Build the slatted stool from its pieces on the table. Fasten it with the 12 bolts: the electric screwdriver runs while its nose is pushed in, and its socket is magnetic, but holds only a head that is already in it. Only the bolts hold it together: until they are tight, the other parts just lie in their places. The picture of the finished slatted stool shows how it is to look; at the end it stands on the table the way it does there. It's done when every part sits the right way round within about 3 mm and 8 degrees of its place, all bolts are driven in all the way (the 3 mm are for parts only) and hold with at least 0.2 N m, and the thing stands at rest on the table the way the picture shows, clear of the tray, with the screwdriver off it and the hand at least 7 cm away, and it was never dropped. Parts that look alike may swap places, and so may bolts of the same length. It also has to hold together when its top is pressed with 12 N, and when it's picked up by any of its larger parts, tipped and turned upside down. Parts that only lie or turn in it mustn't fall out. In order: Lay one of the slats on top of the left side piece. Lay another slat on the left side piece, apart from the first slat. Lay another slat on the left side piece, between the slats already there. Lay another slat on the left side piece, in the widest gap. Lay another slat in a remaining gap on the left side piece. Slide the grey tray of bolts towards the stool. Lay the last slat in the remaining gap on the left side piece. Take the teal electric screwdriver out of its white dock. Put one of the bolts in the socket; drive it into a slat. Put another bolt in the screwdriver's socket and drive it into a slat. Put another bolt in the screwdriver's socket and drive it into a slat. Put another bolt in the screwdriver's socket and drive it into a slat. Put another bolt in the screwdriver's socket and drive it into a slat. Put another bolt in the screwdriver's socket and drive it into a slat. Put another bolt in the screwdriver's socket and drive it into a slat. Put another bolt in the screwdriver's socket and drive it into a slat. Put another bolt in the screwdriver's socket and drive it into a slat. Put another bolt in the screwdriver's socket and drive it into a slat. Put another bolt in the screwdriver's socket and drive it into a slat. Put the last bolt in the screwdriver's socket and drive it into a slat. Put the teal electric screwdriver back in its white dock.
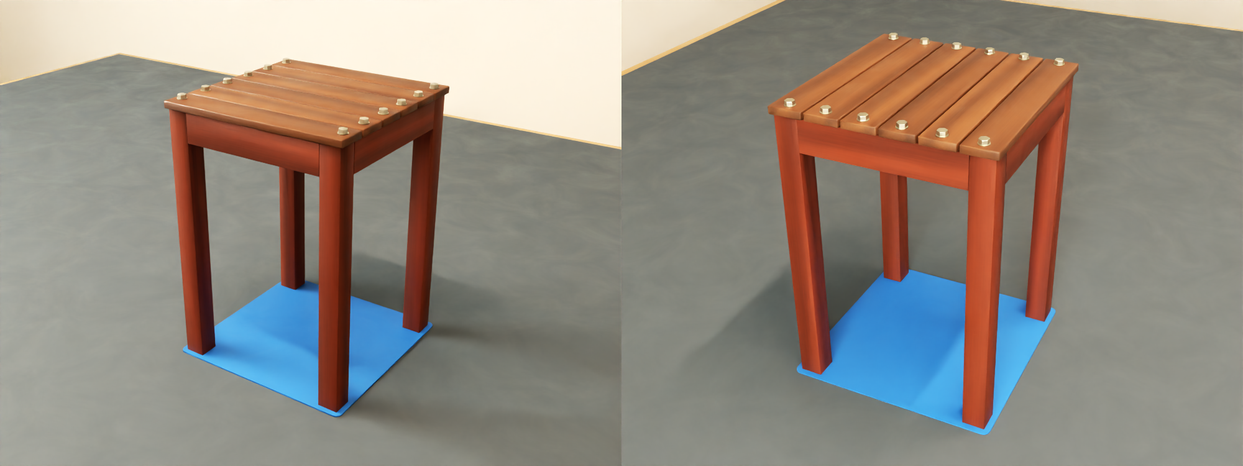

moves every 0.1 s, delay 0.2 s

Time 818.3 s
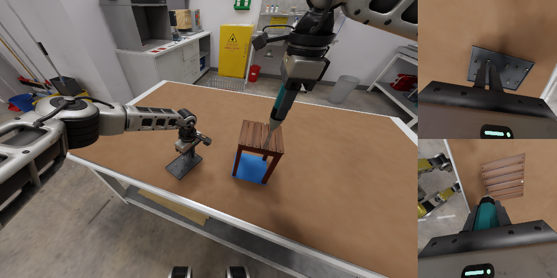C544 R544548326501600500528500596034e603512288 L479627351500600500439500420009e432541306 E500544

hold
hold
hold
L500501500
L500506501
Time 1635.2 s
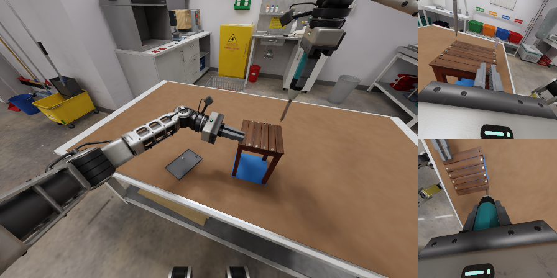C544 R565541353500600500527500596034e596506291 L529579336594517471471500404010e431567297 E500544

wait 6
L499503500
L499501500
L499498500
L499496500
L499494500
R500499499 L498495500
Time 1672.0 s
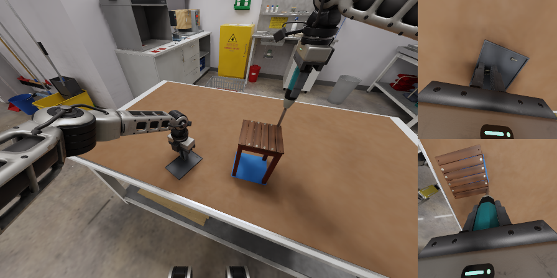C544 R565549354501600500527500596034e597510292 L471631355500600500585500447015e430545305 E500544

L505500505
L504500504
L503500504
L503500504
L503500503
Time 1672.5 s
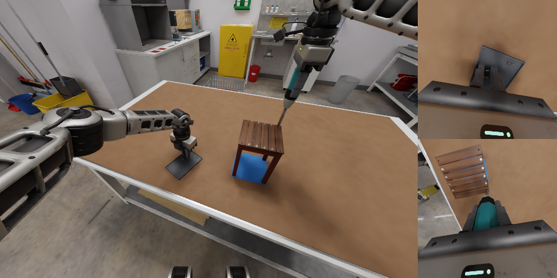C544 R565549354501600500527500596034e597510292 L473630358500600500585500447015e433546305 E500544

L502500502500500500505
L501500502500500500503
L500498501
L500495500
L500492500
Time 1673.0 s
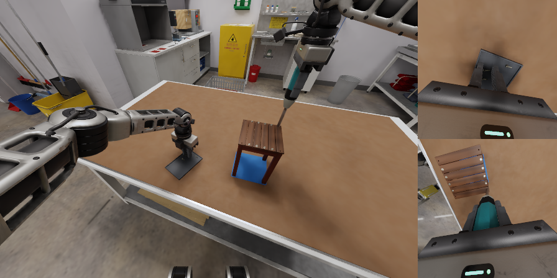C544 R565549354501600500527500596034e597510292 L474630359500600500585500447020e435546305 E500544

L501490500
L500488501499500501504
L500489501499500500503
L500490501500500500500
L499494500
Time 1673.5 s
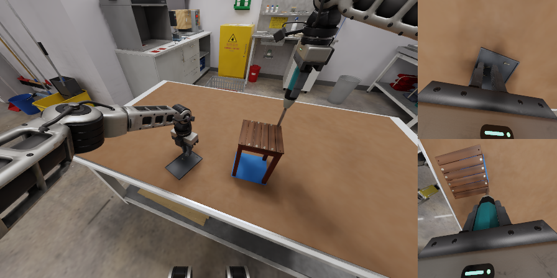C544 R565549354501600500527500596034e597510292 L474625359500600500585500447021e433543306 E500544

L500498500
hold
hold
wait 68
L502500499500501500500
L506500497500503500503
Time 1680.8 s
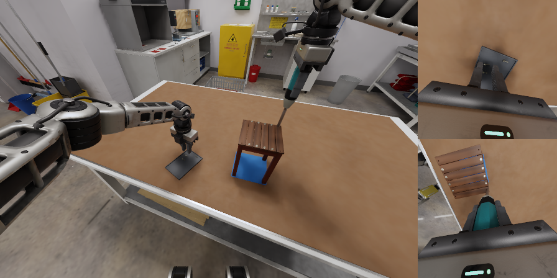C544 R565549354501600500527500596034e597510292 L474623359500600500585500447021e433542306 E500544

L512500495500505500500
L516500493500507500495
L518500492500508500500
L517500492500508500500
L513500495500506500500
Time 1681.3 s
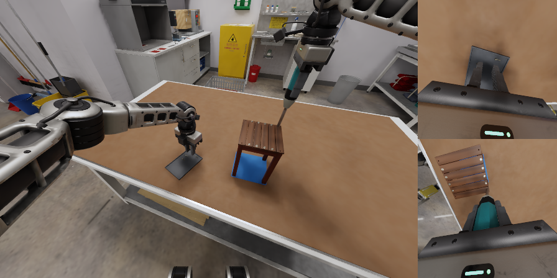C544 R565549354501600500527500596034e597510292 L480623356500600500579500439019e435542306 E500544

hold
hold
hold
hold
hold
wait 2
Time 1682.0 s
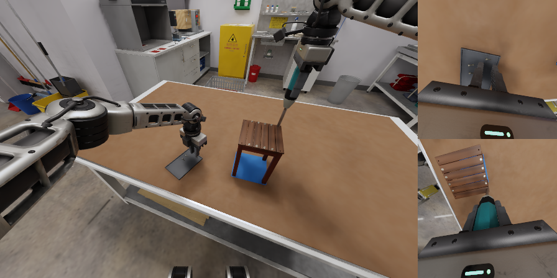C544 R565549354501600500527500596034e597510292 L484623354500600500576500435019e436542306 E500544

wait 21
L500501500
hold
L500503500
L500505500500501500500
L501507500
L500507500
L500507500500501500500
L500507501
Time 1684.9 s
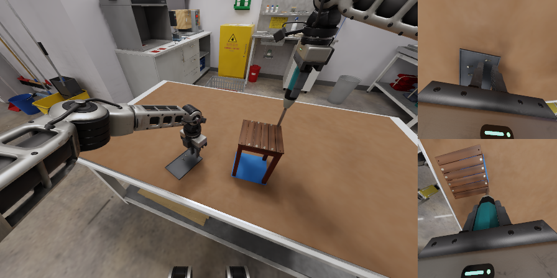C544 R565549354501600500527500596034e597510292 L484625354500600500575500434019e437543306 E500544

L500507500
L500506500
hold
L500502501
hold
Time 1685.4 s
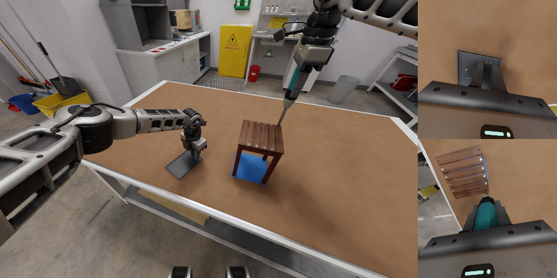C544 R565549354501600500527500596034e597510292 L484628354500600500575500434019e438545306 E500544

hold
hold
L500500500
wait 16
L500501500
L500502500
L499503500
L499503500
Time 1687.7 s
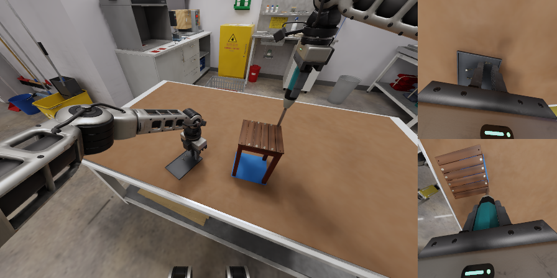C544 R565549354501600500527500596034e597510292 L484628354500600500575500434019e438546306 E500544

L500503500
L500503500
L500503500
hold
hold
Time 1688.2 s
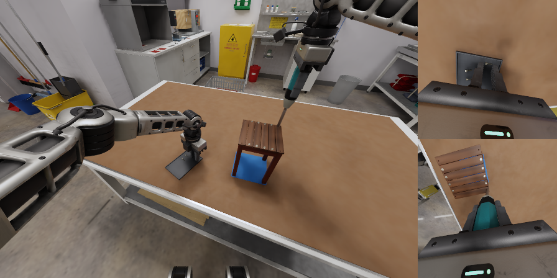C544 R565549354501600500527500596034e597510292 L483630354500600500575500434019e438546306 E500544

L500501501500500500497
hold
L501501500500500500497
hold
L500500500
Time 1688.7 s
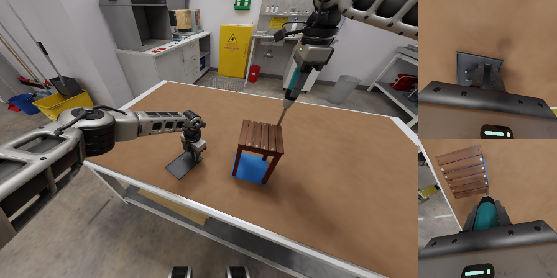C544 R565549354501600500527500596034e597510292 L483630354500600500575500434015e438547306 E500544

L499500500
L499500499
L498501498
L498501497
L497501497
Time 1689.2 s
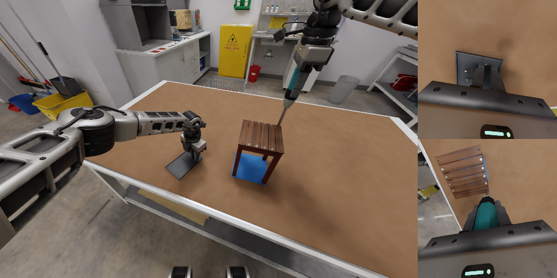C544 R565549354501600500527500596034e597510292 L483630354500600500575500433015e438546306 E500544

L497500496
L497500496
L497501497
L497501498
L498501498500500500505
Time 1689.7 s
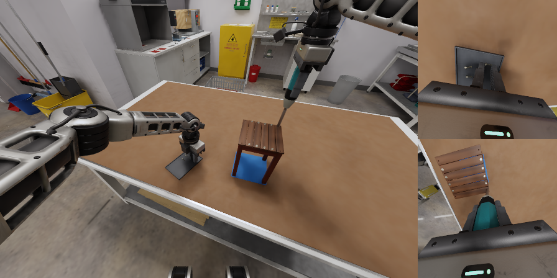C544 R565549354501600500527500596034e597510292 L482630352500600500575500434015e435546306 E500544

L499500499
L500498500499500500504
L500495500
L500491500500500500500
L500488501
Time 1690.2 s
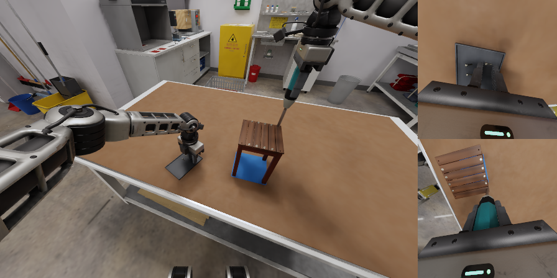C544 R565549354501600500527500596034e597510292 L481630351500600500575500434020e434545306 E500544

L500487501
L500488500
L500491500
L500495501
hold
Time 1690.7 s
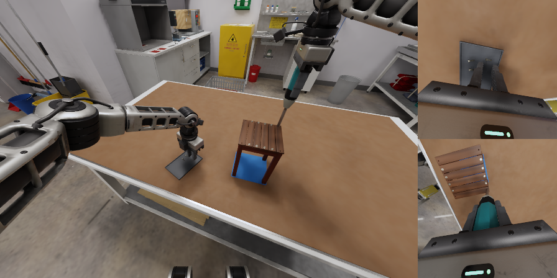C544 R565549354501600500527500596034e597510292 L481624351500600500575500433020e431541306 E500544

hold
hold
hold
L500500500
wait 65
L500500500500499500500
L500500500500497500500
L499500500500494500503
L498500500500490500500
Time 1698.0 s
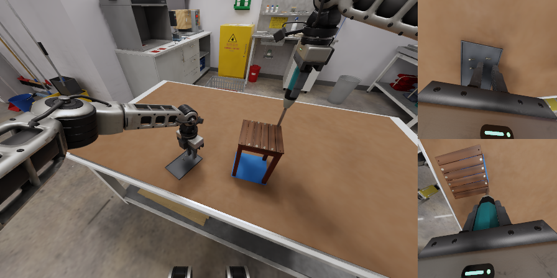C544 R565549354501600500527500596034e597510292 L481623351500600500575500434020e431541306 E500544

L497500501500487500494
L497500500500484500500
L497499500500481500494
L496499500500481500500
L496499500500481500500
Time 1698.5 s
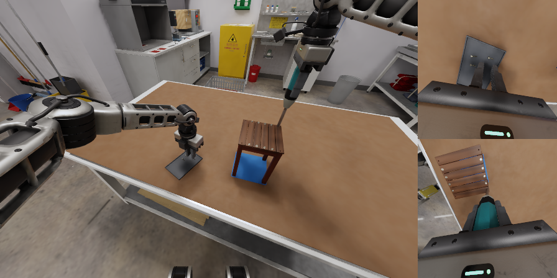C544 R565549354501600500527500596034e597510292 L479622351500600500590500457016e430541306 E500544

L496500500500481500500
L496500501500481500497
L496499501499481500500e499496500
L496499500499481500500
L496499500500481500500
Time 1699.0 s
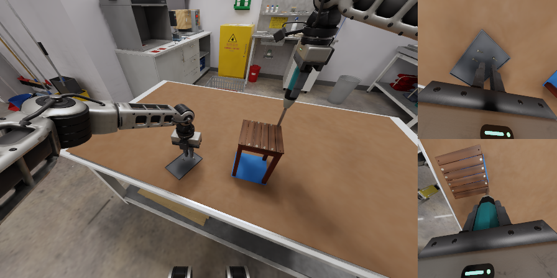C544 R565549354501600500527500596034e597510292 L477622351500600500599500488013e428540305 E500544

L496499500500480500497
L497499501500481500507
L497499500500481500500
L496499500500481500500
L496499501500481500500
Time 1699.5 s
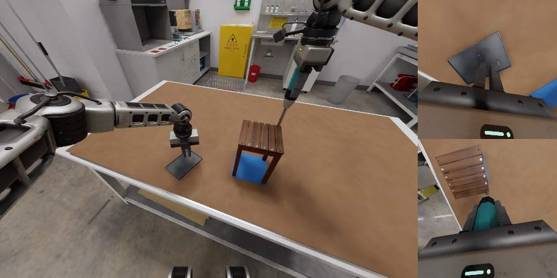C544 R565549354501600500527500596034e598510292 L475622351500600500597500524010e427539305 E500544

L496499501500481500500
L496499500500481500500
L497499500500481500500
L497500500500482500500
L497501500500483500500
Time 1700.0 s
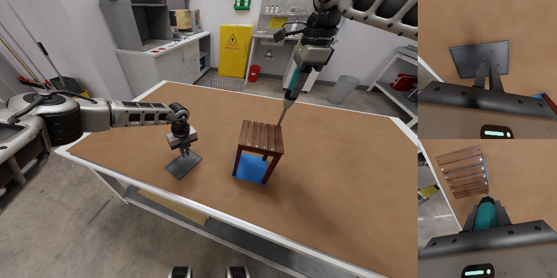C544 R565549354501600500527500596034e597510291 L473621351500600500583500557010e425538305 E500544

L497503501500486500500
L498506501499490500500
L499509500499494500500
L500510499500497500500
L500510500
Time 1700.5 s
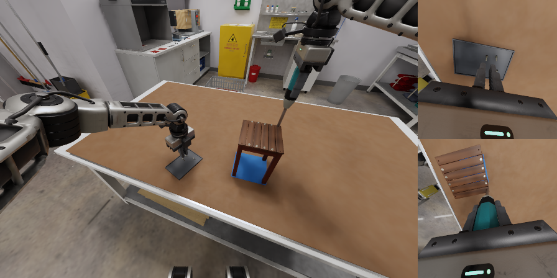C544 R565549354501600500527500596034e598510292 L472622351500600500565500576010e425539305 E500544

L500509500
L500507501
L500504501
hold
hold
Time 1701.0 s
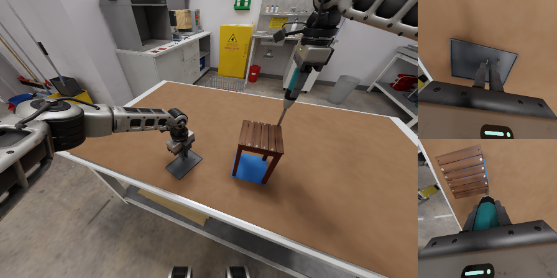C544 R565549354501600500527500596034e598510291 L472627351500600500564500577010e426542305 E500544

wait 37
L500501500
L500505499500499500500
L499511499500497500500
L499513499500497500500
L499508499
hold
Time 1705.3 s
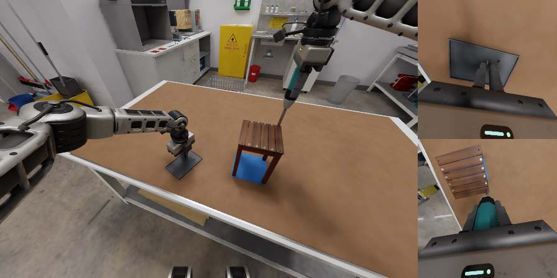C544 R565549354501600500527500596034e598510292 L471630351500600500562500578010e426544304 E500544

L500501500
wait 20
L500501500500500500490
hold
hold
hold
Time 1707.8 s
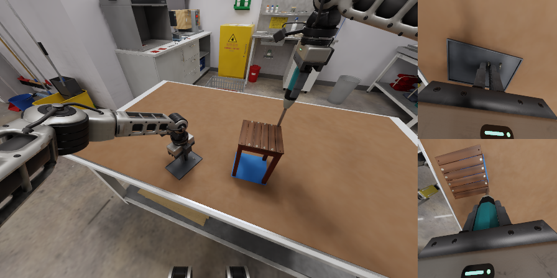C544 R565549354501600500527499596034e598510292 L471631351500600500562500579002e426544304 E500544

hold
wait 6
L500499501
L501496501
L501492500
L500488500
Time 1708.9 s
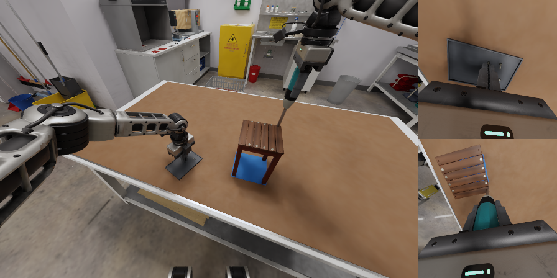C544 R565549354501600500527500596034e598510292 L471630351500600500562500579002e426543304 E500544

L499486500
L500485500
L500486501
L500489500499502500500
L500494500499517500500
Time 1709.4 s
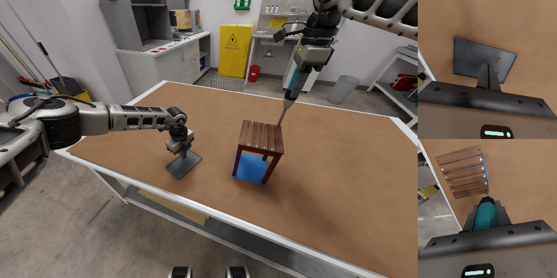C544 R565549354501600500527500596034e598510291 L471622350500600500562500578002e424539304 E500544

L500498501500535500500
L500501501500544500500
L500501500500546500500
L500500500500546500500
L500500501500546500500
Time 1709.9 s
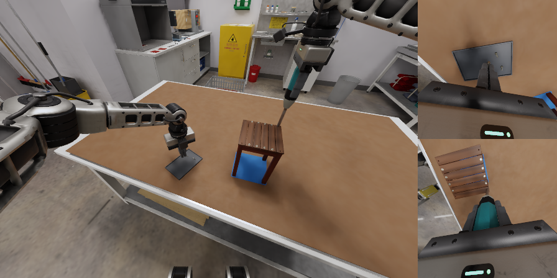C544 R565549354501600500527500596034e598510291 L471621350500600499595500530002e423539304 E500544

L500500501500547500500
L500500500500547500500
L500500500500547500500
L501500500500544500500
L503499500501530498500
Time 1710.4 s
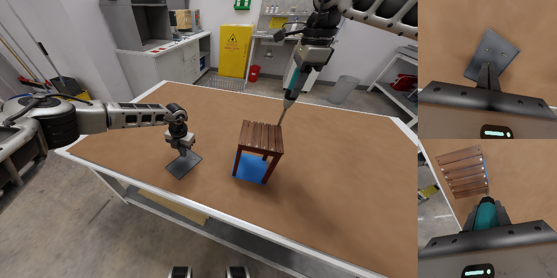C544 R565549354501600500527500596034e598510291 L471621351500600500585500447002e423540304 E500544

L505497500501514496500
L508493500502506493500
L513489499502506490500e489495497
L516486498503507487500
L518485497503509485500
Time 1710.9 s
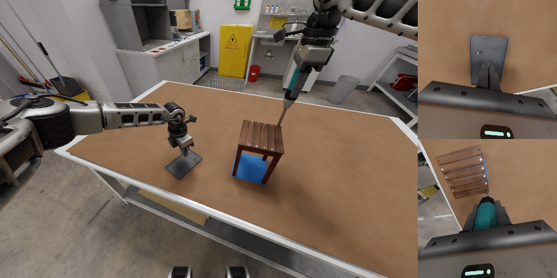C544 R565549354501600500527500596034e597510291 L476617350512599502562494422002e420539303 E500544

L519484497503510484500
L520483497503509485500
L521482496503509485500
L521483496503510484500
L520483496504510484500
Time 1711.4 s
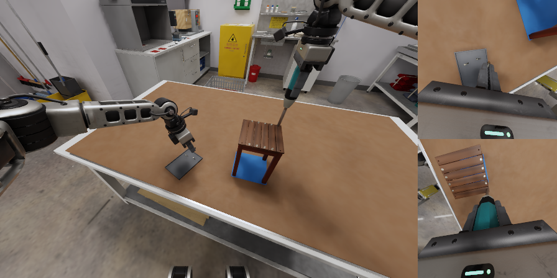C544 R565549354501600500527500596034e597509292 L485608348537593504547485413002e413539300 E500544

L519483496504509484500
L519483496503509484500
L519483496503510484500
L519482496504509484500
L519482496504509484500
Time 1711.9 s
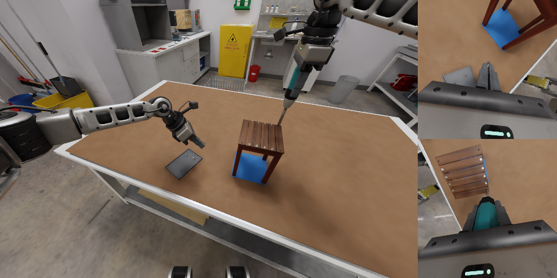C544 R565549354501600500527500596034e597509292 L496599346563578500524480405002e409545297 E500544

L519482495503510485500
L519482495503510485500
L519481495504509484500
L518481495504509484500
L518481494503510484500
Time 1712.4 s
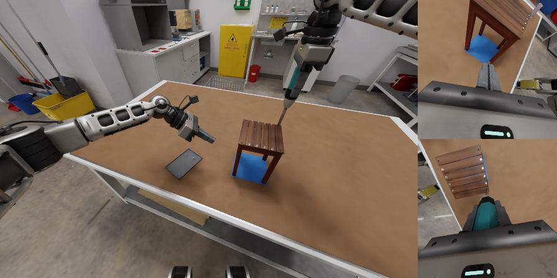C544 R565549354501600500527500596034e597509291 L506589343582556492502483401002e411553296 E500544

L518481494503510484500
L518481494504509484500
L518481495504509485500
L518484495503509486500
L519488494502508487500
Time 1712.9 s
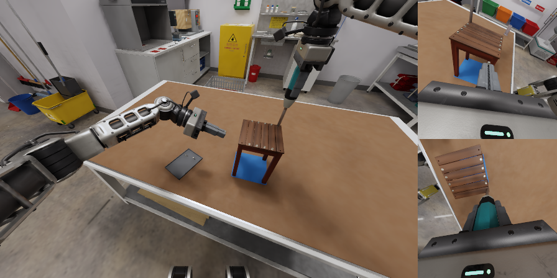C544 R565549354501600500527500596034e597509291 L515578340593532480481493402002e418560296 E500544

L521495493502506490500
L522501493501504494500
L519505494501502497500
L514507496
L508508498
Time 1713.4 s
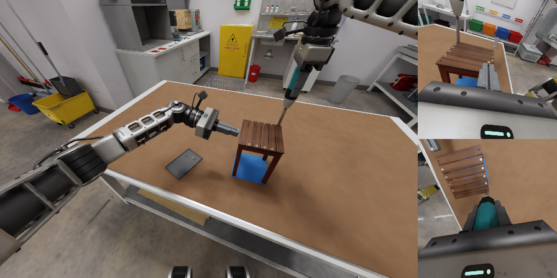C544 R565549354501600500527500596034e597509291 L527576336594517471470500404002e428565297 E500544

L504506500
L502504500
L501504500
L500503501
L500503501
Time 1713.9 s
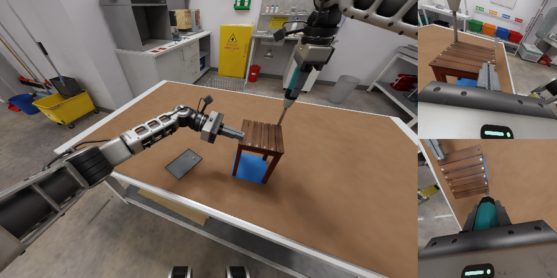C544 R565549354501600500527500596034e597509291 L529579336594517471471500404002e430566297 E500544

hold
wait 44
R501503500
R501502500
R501501501
R500500501
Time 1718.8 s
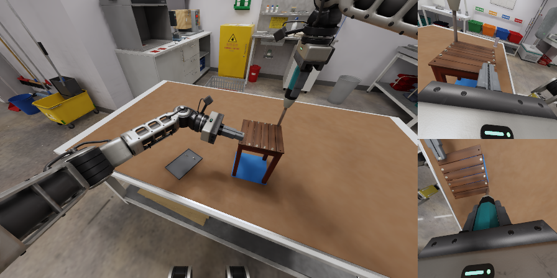C544 R565549354501600501527499596034e598509291 L529579336594517471470500404002e430567297 E500544

R500498501
R500495500
R499490499
R497482498
R492480495
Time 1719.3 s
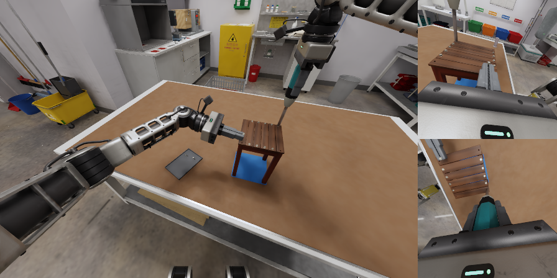C544 R565547353501600500527500596034e597509291 L529579336594517471470500405002e430566297 E500544

R485481492
R476485488
R468490484e494488500
R464495482
R463499482
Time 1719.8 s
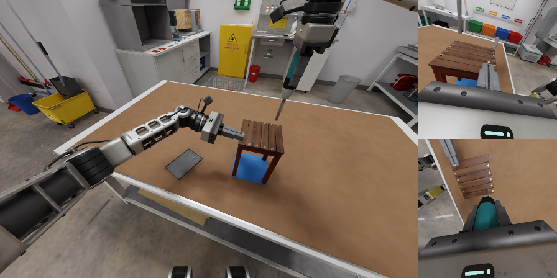C544 R554538348501600500527499596034e594504291 L529579336594517471470500404002e430566297 E500544

R462501483
R461500482e487493504
R465500483
R472500486500500501500
R480501491
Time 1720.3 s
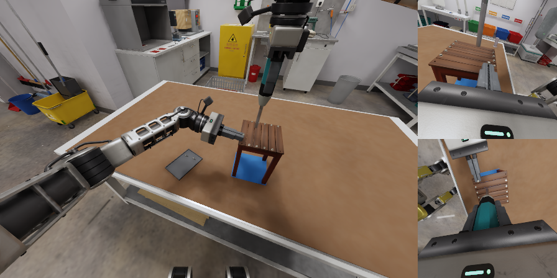C544 R534539338501600500527499596034e588501294 L529579336594517471470500404002e431567297 E500544

R488501495
R494502497
R498502499
R500502500 L499502500
R500502500
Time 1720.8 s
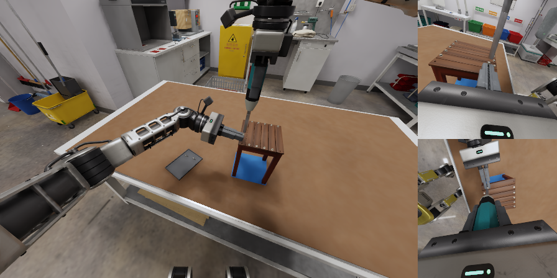C544 R528541336500600500527500596034e586501295 L529579336594517471470500404002e431567297 E500544

R500501500
hold
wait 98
R500500501499500501500
R501501502
R501501501
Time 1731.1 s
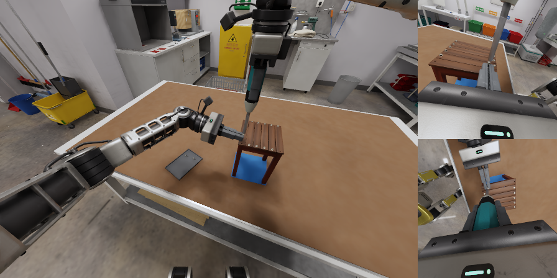C544 R528541336500600500527500596034e586501295 L529579336594517471471500404002e430567297 E500544

hold
hold
hold
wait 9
R500501500
R500504500
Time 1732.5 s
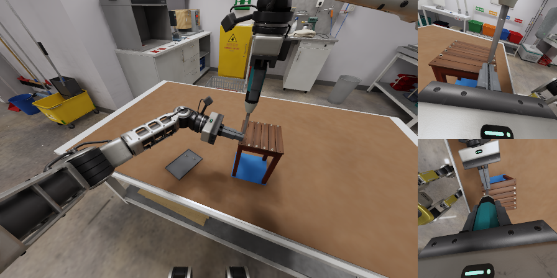C544 R528542336499600499527501596034e586502295 L529579336594517471471500404002e430567297 E500544

R500506500
R500507500
R501507500
hold
hold
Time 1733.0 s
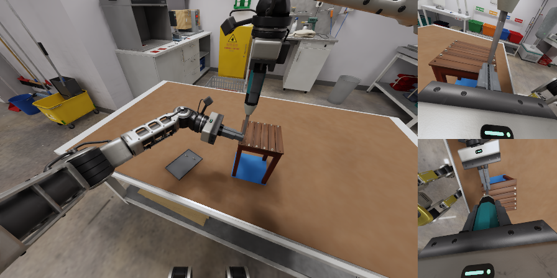C544 R528544336499600500527500596034e587503295 L529579336594517471471500404002e430567297 E500544

hold
hold
hold
R500502500
R500500500
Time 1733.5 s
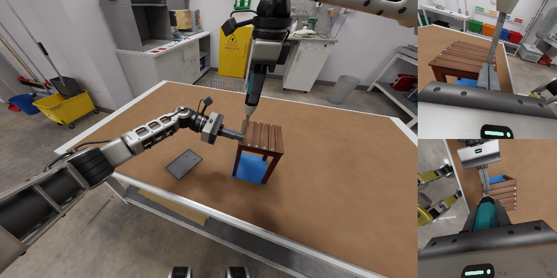C544 R529544336499600500527500596034e587503295 L529579336594517471471500404001e430567297 E500544

R500500500
hold
hold
hold
hold
